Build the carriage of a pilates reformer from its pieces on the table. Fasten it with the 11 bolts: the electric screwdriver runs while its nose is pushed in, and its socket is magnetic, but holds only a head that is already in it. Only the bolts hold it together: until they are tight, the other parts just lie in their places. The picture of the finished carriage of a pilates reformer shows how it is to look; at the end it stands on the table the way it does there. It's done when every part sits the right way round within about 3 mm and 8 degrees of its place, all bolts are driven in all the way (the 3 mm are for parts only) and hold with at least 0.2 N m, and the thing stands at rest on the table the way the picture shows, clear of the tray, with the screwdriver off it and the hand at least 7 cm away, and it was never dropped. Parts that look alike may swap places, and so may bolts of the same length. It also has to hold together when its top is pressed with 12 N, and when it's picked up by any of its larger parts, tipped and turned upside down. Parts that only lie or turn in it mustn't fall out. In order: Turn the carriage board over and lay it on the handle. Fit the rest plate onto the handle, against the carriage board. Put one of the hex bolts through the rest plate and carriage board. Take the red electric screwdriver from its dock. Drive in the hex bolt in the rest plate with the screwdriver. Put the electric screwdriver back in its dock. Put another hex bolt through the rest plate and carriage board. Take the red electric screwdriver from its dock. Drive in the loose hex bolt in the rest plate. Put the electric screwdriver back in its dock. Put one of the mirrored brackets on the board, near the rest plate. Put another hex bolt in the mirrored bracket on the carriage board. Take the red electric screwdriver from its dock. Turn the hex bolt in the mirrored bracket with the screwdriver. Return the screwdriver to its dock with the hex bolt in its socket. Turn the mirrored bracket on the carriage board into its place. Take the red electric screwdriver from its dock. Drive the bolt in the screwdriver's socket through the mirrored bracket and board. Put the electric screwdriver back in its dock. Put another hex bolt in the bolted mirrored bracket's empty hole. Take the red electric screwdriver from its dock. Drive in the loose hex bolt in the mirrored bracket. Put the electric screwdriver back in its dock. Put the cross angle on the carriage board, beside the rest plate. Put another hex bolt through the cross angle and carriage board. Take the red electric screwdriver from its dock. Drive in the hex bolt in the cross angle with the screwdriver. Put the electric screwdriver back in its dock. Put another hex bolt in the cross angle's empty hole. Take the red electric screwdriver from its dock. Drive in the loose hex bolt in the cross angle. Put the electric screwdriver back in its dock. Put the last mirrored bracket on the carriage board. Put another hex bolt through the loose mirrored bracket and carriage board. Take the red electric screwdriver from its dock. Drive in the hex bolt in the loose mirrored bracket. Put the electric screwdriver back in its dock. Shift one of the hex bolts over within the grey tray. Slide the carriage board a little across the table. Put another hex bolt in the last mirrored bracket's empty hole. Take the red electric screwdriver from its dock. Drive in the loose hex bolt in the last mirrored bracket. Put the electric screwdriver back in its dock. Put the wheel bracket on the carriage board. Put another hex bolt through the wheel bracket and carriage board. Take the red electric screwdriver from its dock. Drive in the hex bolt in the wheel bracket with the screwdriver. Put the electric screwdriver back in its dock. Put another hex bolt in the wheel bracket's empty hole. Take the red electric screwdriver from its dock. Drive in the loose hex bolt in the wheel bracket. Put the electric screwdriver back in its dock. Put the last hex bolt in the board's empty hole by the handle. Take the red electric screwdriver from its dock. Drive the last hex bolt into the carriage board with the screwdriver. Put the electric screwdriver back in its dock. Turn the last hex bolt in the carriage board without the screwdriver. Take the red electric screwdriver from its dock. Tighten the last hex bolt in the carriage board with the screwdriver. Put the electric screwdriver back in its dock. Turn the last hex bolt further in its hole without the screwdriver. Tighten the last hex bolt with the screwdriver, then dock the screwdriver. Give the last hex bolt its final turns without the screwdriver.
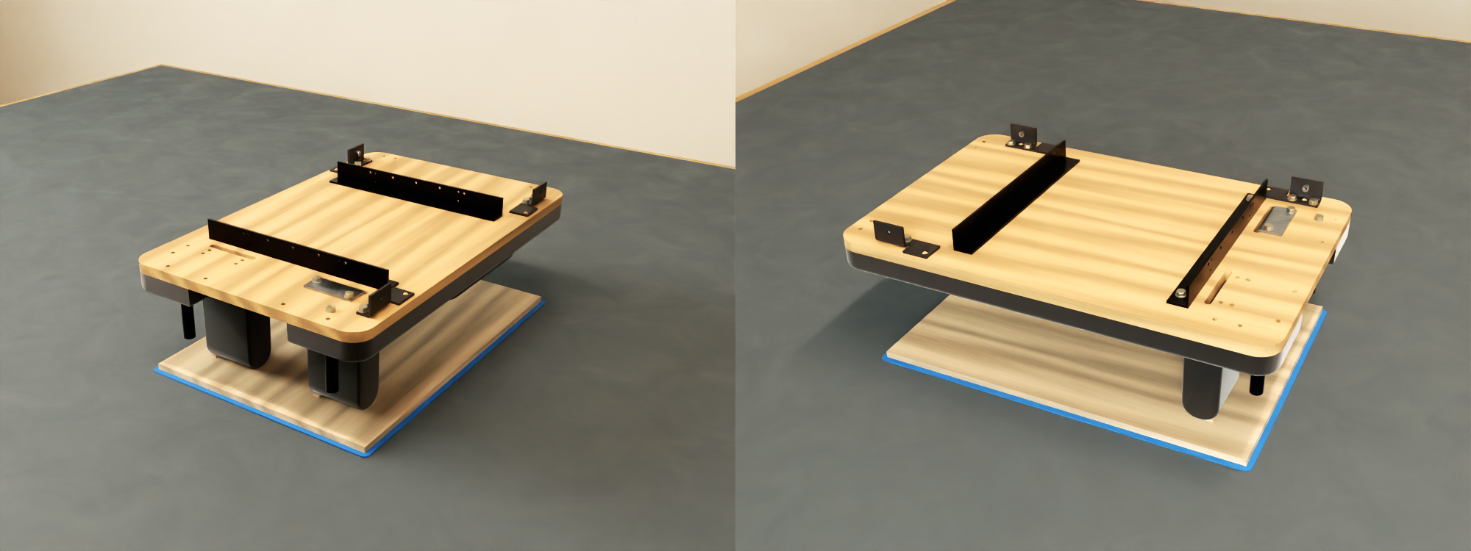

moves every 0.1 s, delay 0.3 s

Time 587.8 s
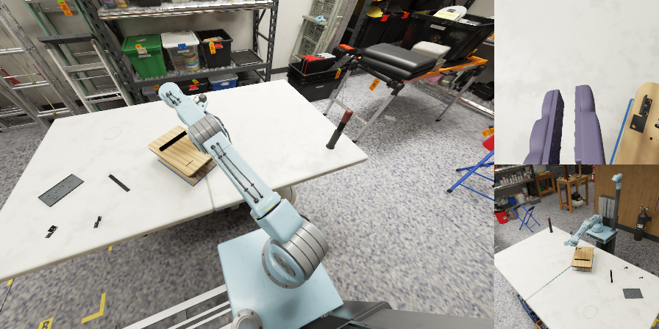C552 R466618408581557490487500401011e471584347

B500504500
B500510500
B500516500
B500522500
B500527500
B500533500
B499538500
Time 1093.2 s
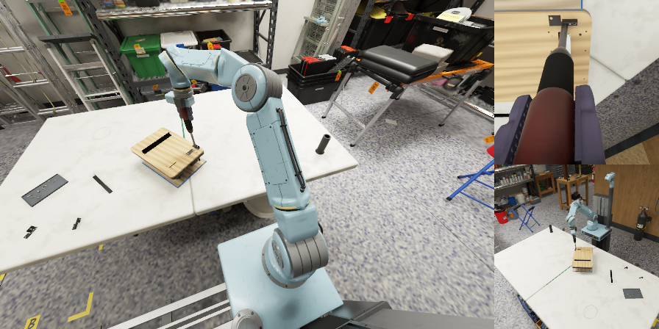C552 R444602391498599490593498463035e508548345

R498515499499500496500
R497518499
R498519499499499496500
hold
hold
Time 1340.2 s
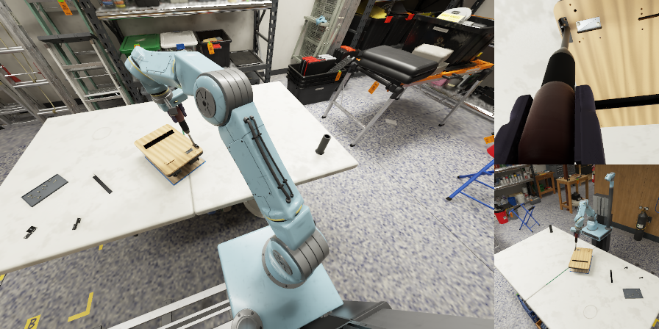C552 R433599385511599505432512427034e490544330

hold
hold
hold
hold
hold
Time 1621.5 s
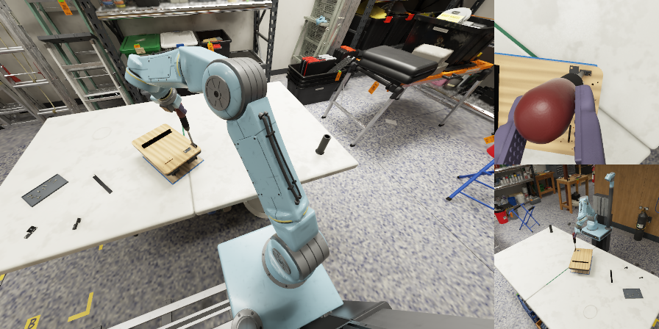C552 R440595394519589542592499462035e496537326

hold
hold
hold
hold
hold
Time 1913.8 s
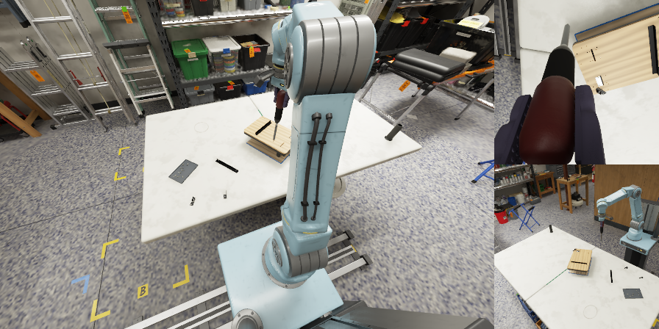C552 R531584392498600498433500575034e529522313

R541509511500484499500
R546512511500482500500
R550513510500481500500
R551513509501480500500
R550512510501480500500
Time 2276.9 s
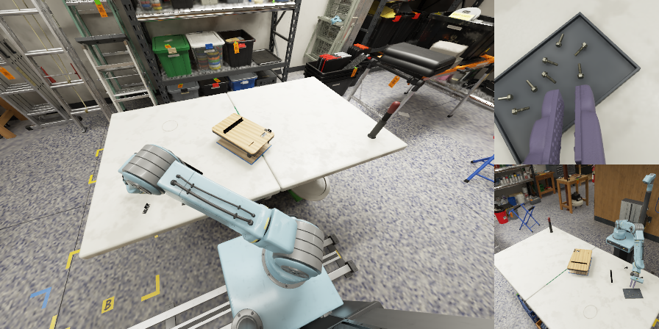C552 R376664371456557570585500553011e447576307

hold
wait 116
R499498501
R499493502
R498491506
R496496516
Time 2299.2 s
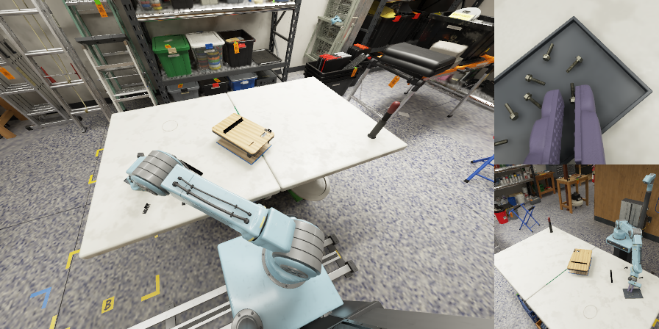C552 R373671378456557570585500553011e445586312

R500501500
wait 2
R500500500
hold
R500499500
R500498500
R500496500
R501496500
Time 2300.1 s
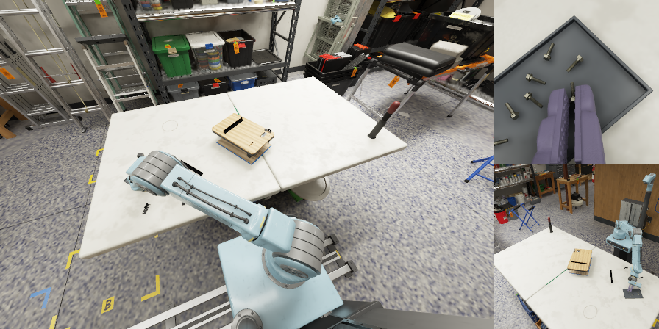C552 R373671378456556570585500553007e445586312

hold
hold
hold
hold
hold
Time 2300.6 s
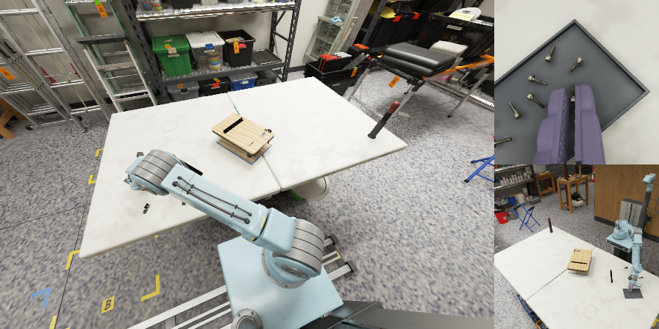C552 R373670378456557570585500553007e445585311

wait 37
R500499500
R499494501
R499487501
R500477501499500500500
R501470501499501500500
R510463503496505503500
R520460505492509508500
R532468511488515512500
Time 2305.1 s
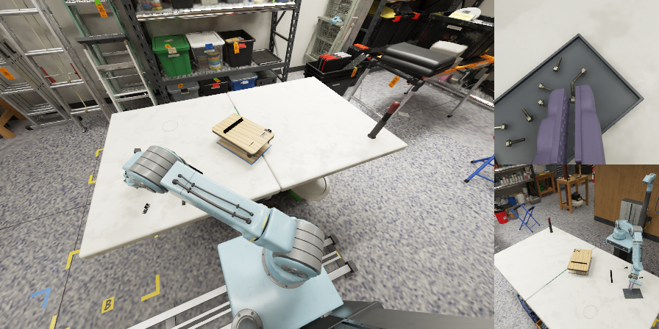C552 R373662378456557570585501553007e447581311

R540483514485519515500
R543492514484521517500
R544495513484522517500
R544497513484523516500
R544498513485524516500
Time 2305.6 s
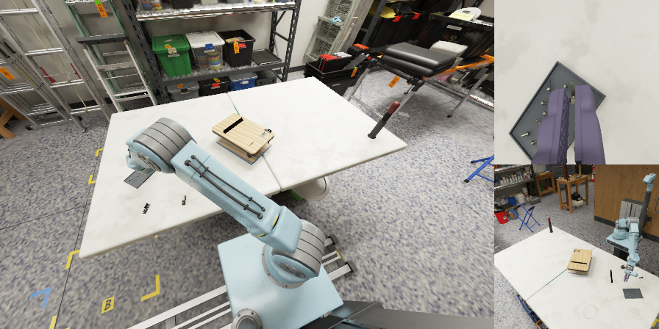C552 R388647383461562568592527528007e457563314

R543498512486524516500
R544498512486524516500
R544498512487524515500
R544499511487525515500
R542499511488525514500
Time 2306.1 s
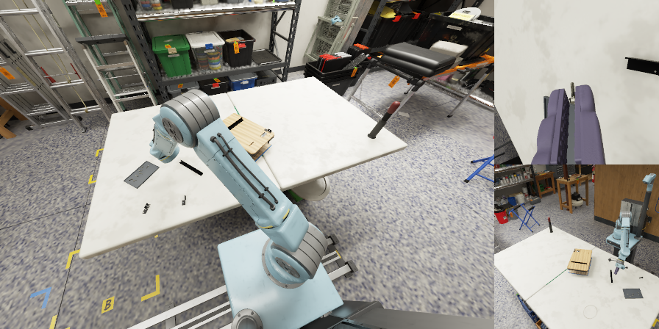C552 R412645390470570565579556476007e472552323

R542497513489526514500
R541498513489526514500
R542498514490527514500
R543499514491527513500
R543499514491528513500
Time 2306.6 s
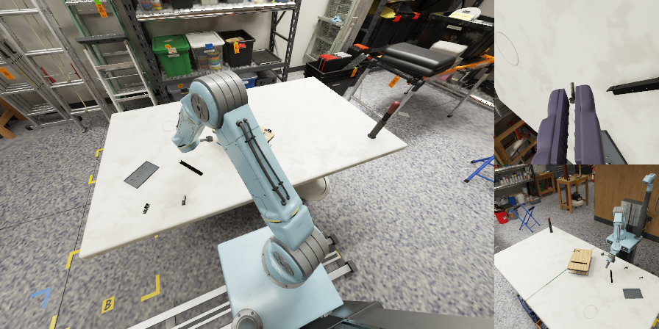C552 R436644396479577560539563433007e487545330

R545499514492528513500
R545499514493528513500
R544497513494528512500
R544496513494529512500
R544496513494529512500
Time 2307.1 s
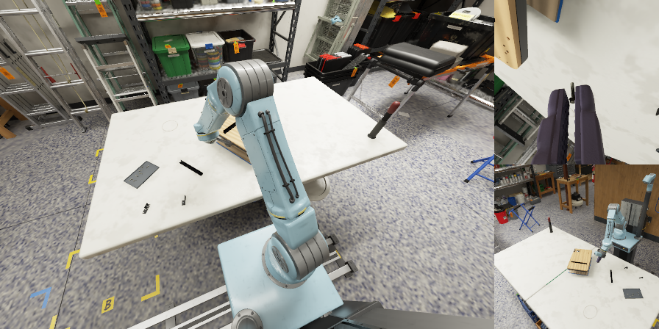C552 R460643403489582556482554417007e501541334

R542497513495529511500
R542497513496529511500
R542498513497529510500
R543498512498530510500e520500505
R542497511498530510500
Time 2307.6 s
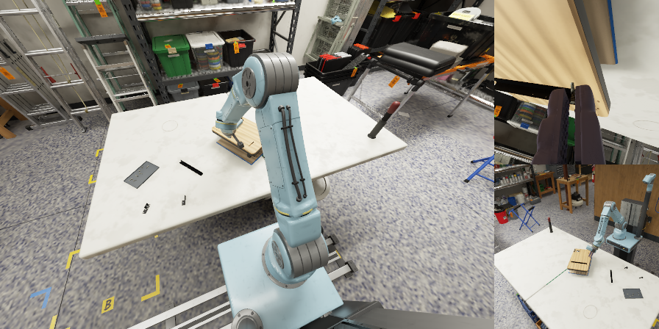C552 R484642410499586551430535438007e513539337

R543496512499530509500
R544498514500530508500
R544498514500530509500
R545496514501530509500
R540497512502527507500
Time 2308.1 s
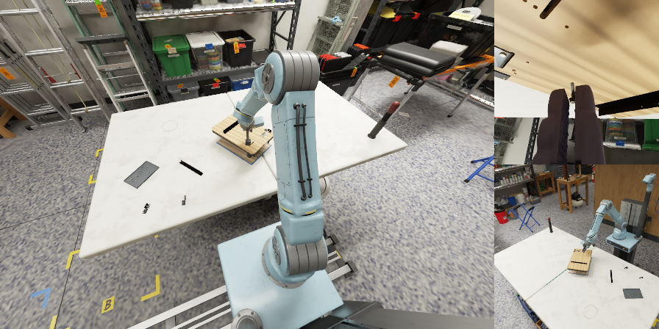C552 R507640417510589545402518487007e524538339

R534499510502524506500
R527501508502519504500
R521502506501515503500
R512504504501509502500
R505505501500504501500
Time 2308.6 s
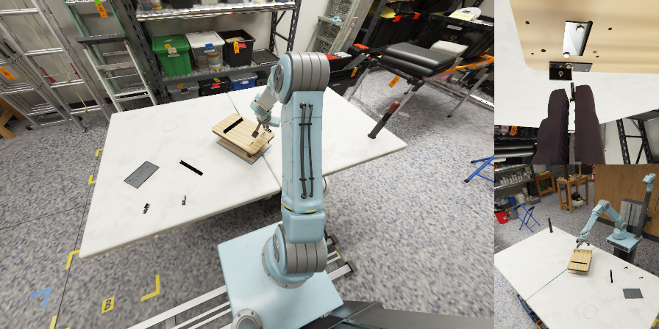C552 R529639423519590540407503538007e531540342

R501505500500501500500
R500504500
R500502500
hold
hold
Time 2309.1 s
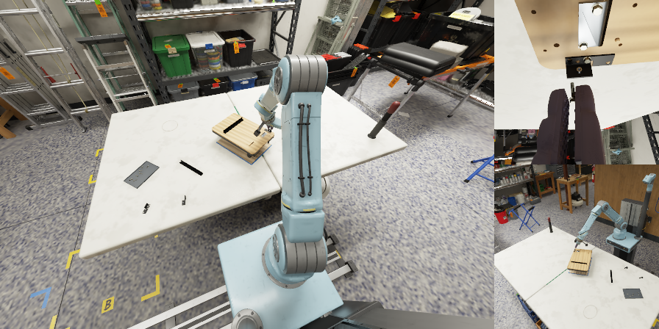C552 R534641425521590539412500548007e532542344

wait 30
R500503500
R500507500
R499509500e501504504
R499507499
R500504500
R500503500
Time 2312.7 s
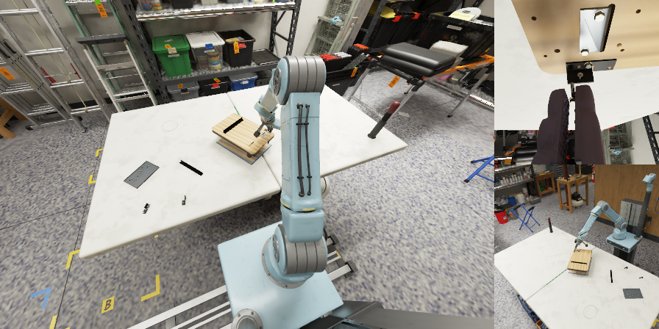C552 R533643425521590539412500548007e531543345

hold
hold
hold
hold
hold
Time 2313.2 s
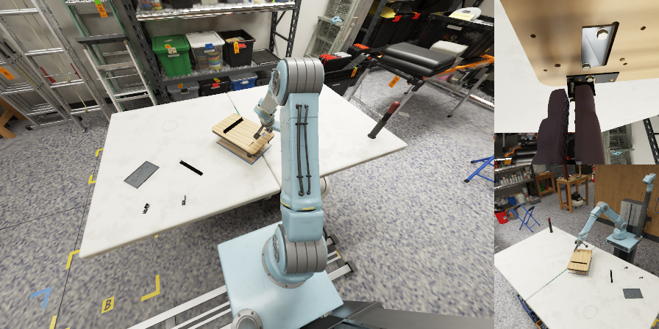C552 R533645425521590539412500548007e531544346

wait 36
R500500500500500501500
R500500500500500502500
R501500500500500502500
hold
hold
hold
hold
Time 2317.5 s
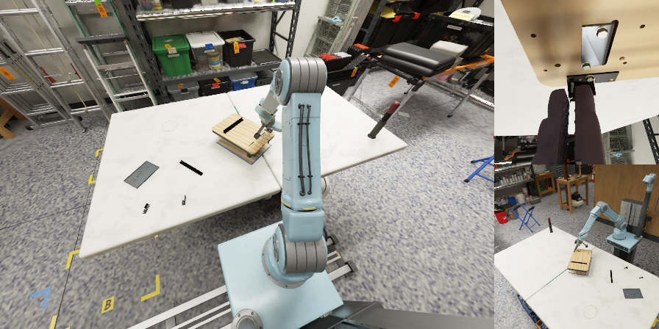C552 R533645425519590539412498548007e532544346

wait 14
R500501500
R500503500
R500506500e501506500
R500506500
R500504500
hold
hold
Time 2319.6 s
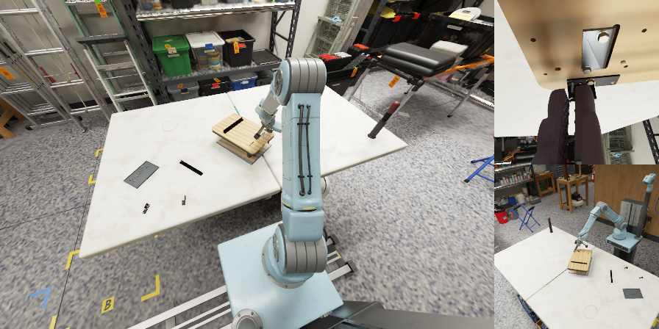C552 R533646425519590539412498548007e533544346

hold
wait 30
R500501500
R500502500
R500502500e501505498
hold
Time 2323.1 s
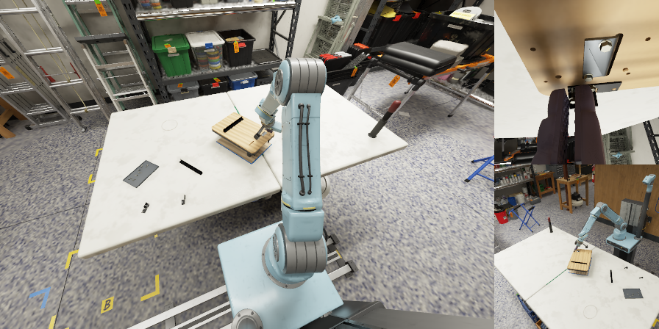C552 R533646425519590539412498548007e532544346

R500500500
hold
hold
hold
hold
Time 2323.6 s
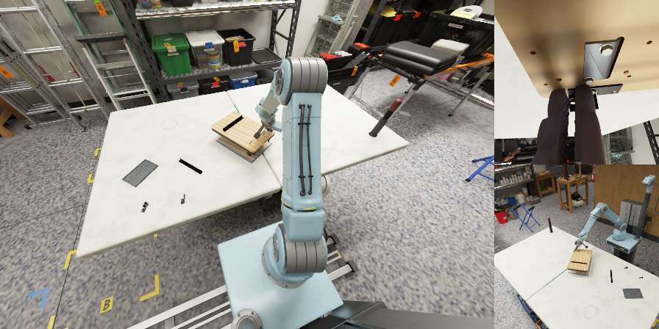C552 R533645425519590539412498548007e533544346

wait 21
R500500500500500500504
hold
hold
hold
hold
hold
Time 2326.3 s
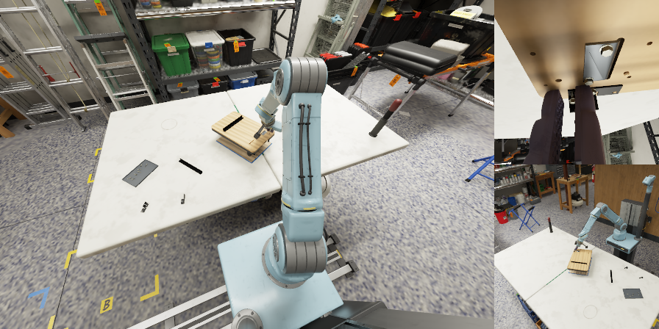C552 R533645425519590539412498548011e533544346

hold
hold
hold
hold
hold
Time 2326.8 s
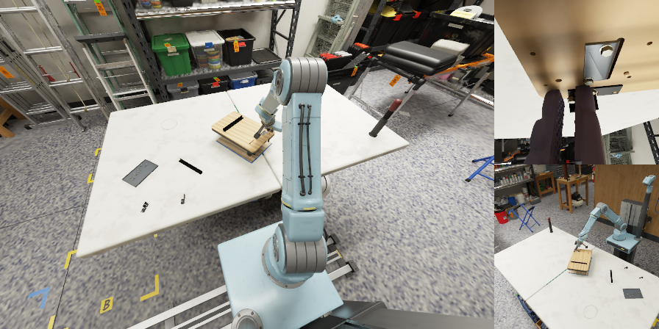C552 R533645425519590539412498548011e533544346

R500498500
R500494500e500494500
R500491500
R500493500e500492501
hold
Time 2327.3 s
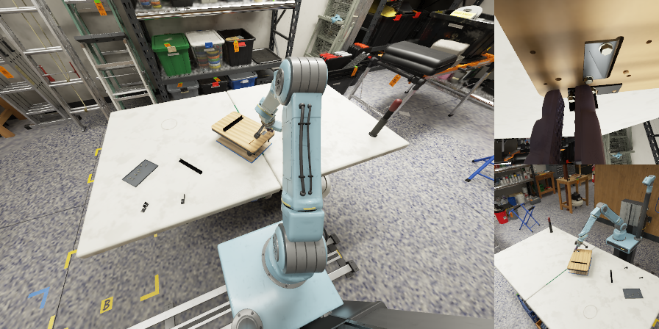C552 R533645425519590539412498548011e533544346

hold
hold
hold
hold
hold
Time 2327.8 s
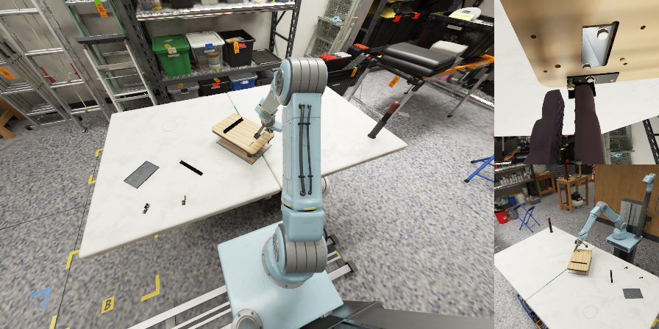C552 R533645424519590539412498548011e533544346

hold
hold
hold
hold
hold
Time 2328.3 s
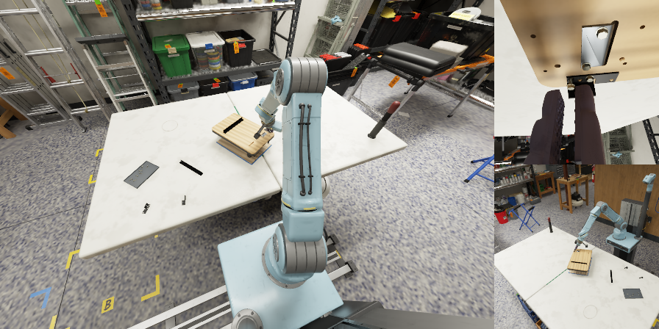C552 R533645425519590539412498548011e533544346

hold
hold
hold
hold
hold
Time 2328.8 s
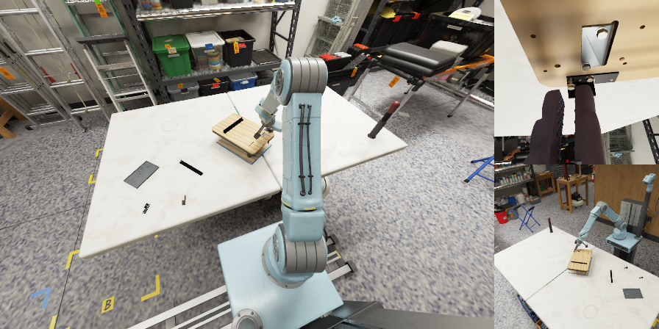C552 R533645425519590539412498548011e533544346

hold
hold
hold
hold
hold
